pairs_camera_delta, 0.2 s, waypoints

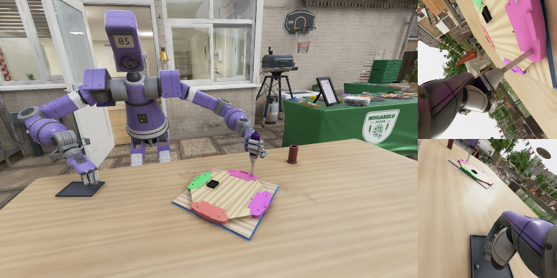R -482 193 795, 8 94 32, 83 12 -54, 0, tips 17 40 106, 19 50 107, 6 44 66, -10 42 59. L 227 48 719, 71 31 -63, 70 -31 64, 0, tips 35 -64 102, 20 -37 68, 6 -36 68, -9 -33 62. Base. Camera 464, -3 -93 -36

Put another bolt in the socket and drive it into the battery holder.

R: position x=+0 y=+0 z=+0 thumb thumb_x=+0 thumb_y=+2 thumb_z=-1 index index_x=+1 index_y=-2 index_z=-2 middle middle_x=+0 middle_y=+0 middle_z=+0 ring ring_x=+0 ring_y=-1 ring_z=+1 | L: position x=+0 y=+1 z=+0 rotation rx=-0.1 ry=+0.1 rz=-0.3 thumb thumb_x=-1 thumb_y=-2 thumb_z=-1 index index_x=+1 index_y=-8 index_z=-11 middle middle_x=+0 middle_y=-11 middle_z=-9 ring ring_x=-1 ring_y=-11 ring_z=-9 | base forward=+0 left=+0 turn_left=+0.0
